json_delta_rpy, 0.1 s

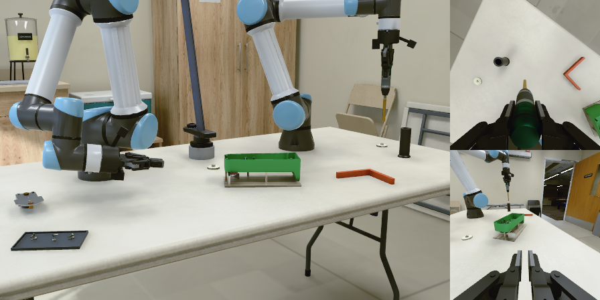R 399 -366 109, 23 96 -15, 97 -23 0, 10. L 408 546 330, 2 1 -100, 54 -84 0, 33. Camera 1699 -909 452, -84 50 -21, 51 86 0

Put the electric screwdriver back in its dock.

{"left": {"position": {"x": 0.1, "y": 22.9, "z": 1.2}, "rotation": {"roll": 0.2, "pitch": 0.1, "yaw": 3.1}, "grip": 0.27}}
